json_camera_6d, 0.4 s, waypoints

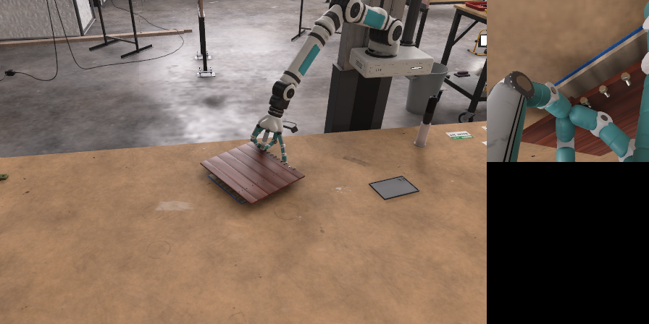R 76 -51 1559, -31 90 30, -72 -2 -69, 2, tips 0 -9 130, 99 -32 140, 7 6 130, -7 5 130, -99 -32 140. Base. Camera 864, 0 -83 -56
{"arm": {"position": [0.076, -0.051, 1.559], "rotation": [0.618, 0.436, -0.655, -0.721, -0.020, -0.693], "gripper": 0.002, "thumb": [0.000, -0.009, 0.130], "index": [0.099, -0.032, 0.140], "middle": [0.007, 0.006, 0.130], "ring": [-0.007, 0.005, 0.130], "little": [-0.099, -0.032, 0.140]}, "base": [0.000, 0.000, 0.000]}

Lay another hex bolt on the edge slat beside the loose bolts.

{"arm": {"position": [0.074, -0.048, 1.559], "rotation": [0.618, 0.436, -0.655, -0.720, -0.020, -0.693], "gripper": 0.004, "thumb": [0.000, -0.010, 0.130], "index": [0.100, -0.033, 0.139], "middle": [0.008, 0.006, 0.130], "ring": [-0.008, 0.006, 0.130], "little": [-0.100, -0.032, 0.139]}, "base": [0.000, 0.000, 0.000]}
